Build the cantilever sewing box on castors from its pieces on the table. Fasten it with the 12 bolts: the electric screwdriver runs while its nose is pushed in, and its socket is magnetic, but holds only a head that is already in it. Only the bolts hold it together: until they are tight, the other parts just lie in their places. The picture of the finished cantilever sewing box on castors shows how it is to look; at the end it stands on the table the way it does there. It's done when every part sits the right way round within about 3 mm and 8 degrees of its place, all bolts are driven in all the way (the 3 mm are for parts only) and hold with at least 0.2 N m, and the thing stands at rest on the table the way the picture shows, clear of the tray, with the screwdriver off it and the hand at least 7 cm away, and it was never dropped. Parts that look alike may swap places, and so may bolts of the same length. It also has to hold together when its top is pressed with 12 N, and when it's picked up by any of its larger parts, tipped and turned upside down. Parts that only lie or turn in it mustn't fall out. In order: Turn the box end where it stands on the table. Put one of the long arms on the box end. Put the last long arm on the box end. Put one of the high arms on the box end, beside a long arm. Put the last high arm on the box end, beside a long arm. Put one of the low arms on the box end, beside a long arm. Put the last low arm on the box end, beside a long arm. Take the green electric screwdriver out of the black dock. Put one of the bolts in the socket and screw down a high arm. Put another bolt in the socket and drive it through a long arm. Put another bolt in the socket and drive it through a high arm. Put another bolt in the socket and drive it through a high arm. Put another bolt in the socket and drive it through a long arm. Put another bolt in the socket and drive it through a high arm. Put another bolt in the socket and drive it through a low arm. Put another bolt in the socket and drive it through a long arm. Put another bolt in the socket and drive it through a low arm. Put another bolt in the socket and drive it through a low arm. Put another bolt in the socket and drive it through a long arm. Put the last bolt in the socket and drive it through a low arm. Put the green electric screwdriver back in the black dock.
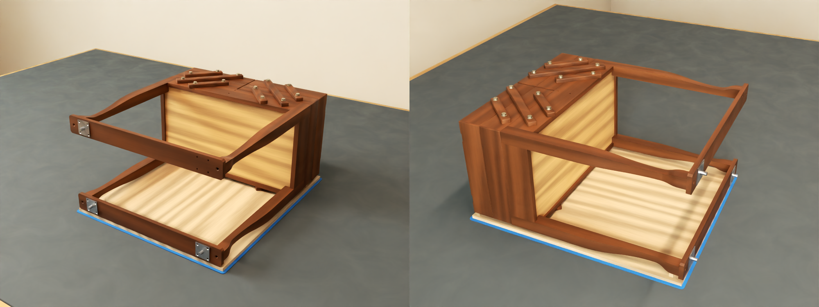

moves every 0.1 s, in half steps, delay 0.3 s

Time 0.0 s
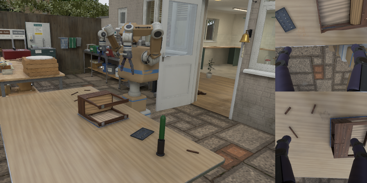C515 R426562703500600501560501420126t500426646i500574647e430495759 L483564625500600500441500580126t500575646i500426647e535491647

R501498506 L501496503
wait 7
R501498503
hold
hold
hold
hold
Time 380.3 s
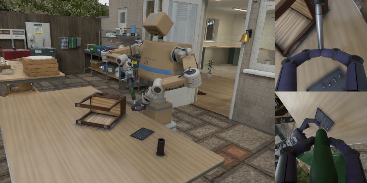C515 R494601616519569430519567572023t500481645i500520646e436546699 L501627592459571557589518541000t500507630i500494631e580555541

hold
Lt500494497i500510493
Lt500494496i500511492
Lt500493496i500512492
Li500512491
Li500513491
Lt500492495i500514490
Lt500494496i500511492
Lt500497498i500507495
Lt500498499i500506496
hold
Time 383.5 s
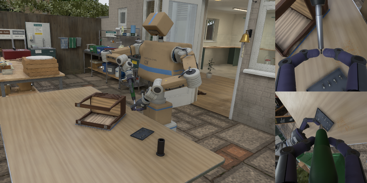C515 R494602616519569431519567572023t500481645i500520646e436546699 L501627592459571557589519541009t500513630i500488631e580555541

R501492506 L509506482493508503500
R500490507 L508508481483522511500
R499486509 L503508488472536517500
R497482512502500501500 L500510493462546521500
R496476517504500501500 L501510491459552523500
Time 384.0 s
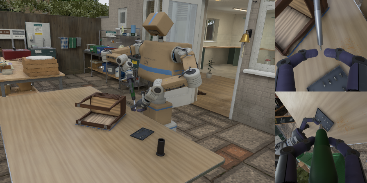C515 R494601617519569431519567572023t500481645i500520646e436545699 L502628589460572557590521537010t500514630i500487631e580554541

R494470520508500503500e496448492 L502510489460554521500
R491462521511500502500 L503512485461556520500
R486460517516500505500 L504514483462556518500
R481462511520502506500 L505516482462558518500
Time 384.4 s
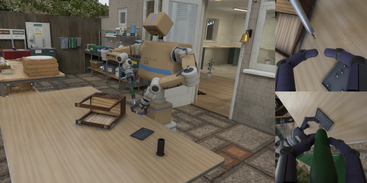C515 R493598619519571432519565573023t500481645i500520646e435539698 L503631586466580549591540497010t500514630i500487631e575552541

R476460508524502506500 L507516483464560515500e465482503
R475458510526502508500 L505516482465560513500
R472454510528502509500 L505516482466562511500
R476454508528502509500 L508516481467562510500
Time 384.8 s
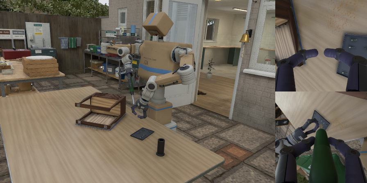C515 R490591622516579441517557580023t500481645i500520646e437524695 L504635582473588539575545451010t500514630i500487631e569549541

R477454506529502507500 L508514481470562509500
R477458506529502507500e534436477 L505514482472564506500
R474462507531502508500e541432477 L505516482472566503500
R472466506529502510500e549436477 L503514481473566501500
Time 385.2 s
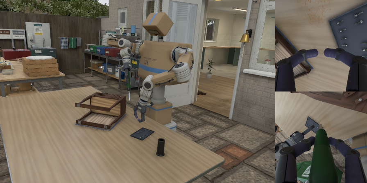C515 R484583624511590458515541590023t500481645i500520646e442511691 L505639577481594528541534415010t500514630i500487631e563546542

R471472507529502510500e552444475 L505516482474566500500e454488515
R470476509528502509500e554450473 L504514483477568499500
R469484511528502509500e555458471 L503514485478568497500
R471492512526504508500e554468469 L503512485479566496500
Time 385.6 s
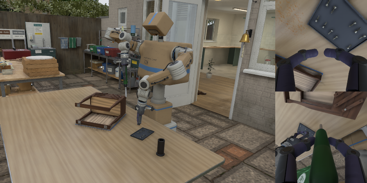C515 R478577625505597478515521597023t500481645i500520646e451498686 L506643572490598517496517402010t500514630i500487631e555544545

R471500515520502506500e541478477 L503516488482558495500
R474506519512502503500 L504522491484548495500
R480512520506500502500 L503526495489530495500
R487510516 L502526501
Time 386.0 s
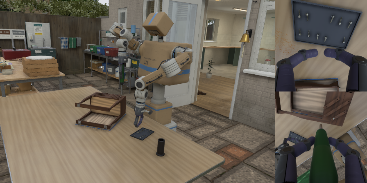C515 R472575627499600498516503599023t500481645i500520646e461490681 L507647568497600506450504413010t500514630i500487631e547542549

R493506510501500503500 L501518503
L503506502500500500500
hold
hold
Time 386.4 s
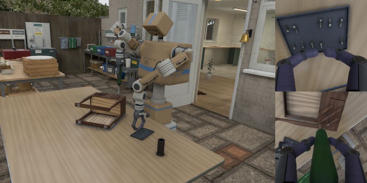C515 R468578630498600502516499599023t500481645i500520646e460491681 L507653567501600500435500424010t500514630i500487631e543545551

hold
hold
hold
hold
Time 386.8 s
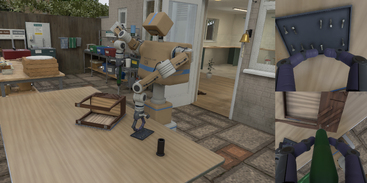C515 R468578630497600502516498599023t500481645i500520646e460491681 L507653567500600500435500424010t500514630i500487631e543545551

R499496504
R495496504
R492498504
R494500506
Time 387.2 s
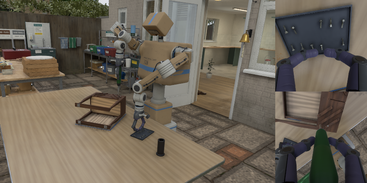C515 R468578630497600502516498599023t500481645i500520646e460491681 L507653567500600500435500424010t500514630i500487631e543545551

R497500505
R499500504
R501500503
R501502503
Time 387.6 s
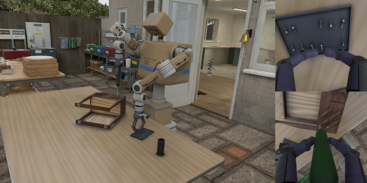C515 R466579630498600502516498599023t500481645i500520646e460492682 L507653567500600500435500424010t500514630i500487631e543545551

R501502503
R501502503
R501500506
R501500506
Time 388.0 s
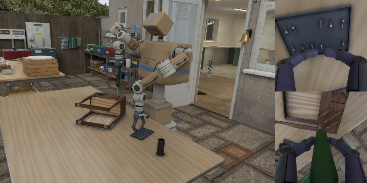C515 R466580630498600502516498599023t500481645i500520646e459492681 L507653567500600500435500424010t500514630i500487631e543545551

hold
hold
hold
hold
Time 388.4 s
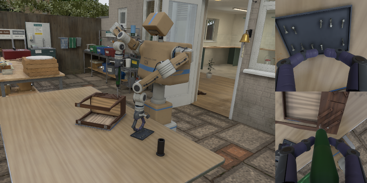C515 R466580630498600502516499599023t500481645i500520646e459492681 L507653567500600500435500424010t500514630i500487631e543545551

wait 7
R502494504
R502492504
R502492504
R502492504
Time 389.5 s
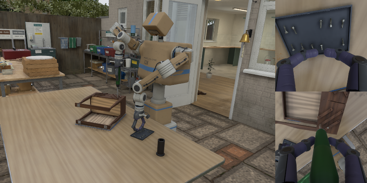C515 R466580630498600502516499599023t500481645i500520646e459492681 L507653567500600500435500424010t500514630i500487631e543545551

hold
R501496503
R501500503
R501502503
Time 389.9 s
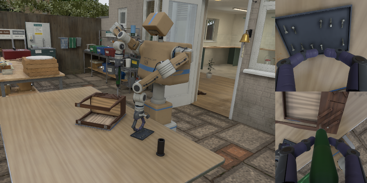C515 R466579630497600502516499599023t500481645i500520646e459492682 L507653567500600500435500424010t500514630i500487631e543545551

hold
R501500503
R501500503
R501500503
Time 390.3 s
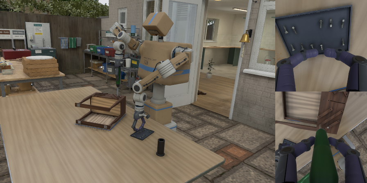C515 R466580630498600502516498599023t500481645i500520646e459492681 L507653567500600500435500424010t500514630i500487631e543545551

hold
hold
hold
hold
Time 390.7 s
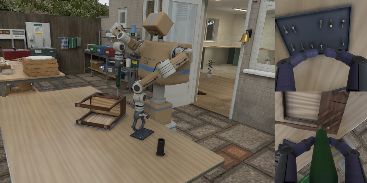C515 R466581630498600502516498599023t500481645i500520646e459493681 L507653567500600500435500424010t500514630i500487631e543545551

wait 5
R501500506
R501508506
R501514503
R501516503
R501516503
R501514503
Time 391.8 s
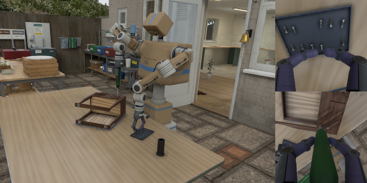C515 R466582630497600502516499599023t500481645i500520646e459494681 L507653567500600500435500424010t500514630i500487631e543545551

hold
R499514504i500459477
hold
R501514506
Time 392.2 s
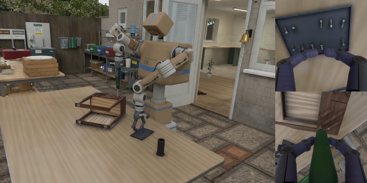C515 R466583630497600502517499599022t500481645i500520646e458494680 L507653567500600500435500424010t500514630i500487631e543545551

hold
hold
hold
Re489522495
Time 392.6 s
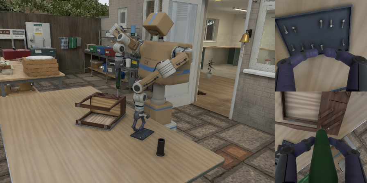C515 R466583630497600502517499599022t500482645i500520646e458495680 L507653567500600500435500424010t500514630i500487631e543545552

R501516506
hold
hold
hold
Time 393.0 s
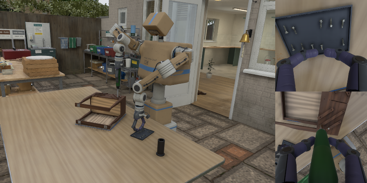C515 R466583630497600502517499599022t500482645i500521646e457496680 L507653567500600500435500424010t500514630i500487631e543545551

L499504502499496502500
R499516504 L496510502499494502500
L495514504500492500500
L495514504500492500500
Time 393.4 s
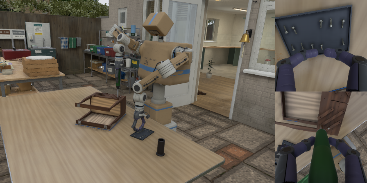C515 R466584630497600502517499599022t500482645i500521646e457496680 L507653567500600500435500424010t500514630i500487631e543546551

L498512503
L499508502
R501516506 L501506503
L499504502
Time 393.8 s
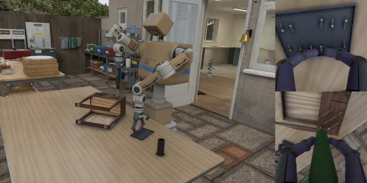C515 R466584630497600502517499599022t500482645i500521646e457496680 L506656567500600500440500420010t500514630i500487631e542548553

L500502500
L502502501
hold
R501516506
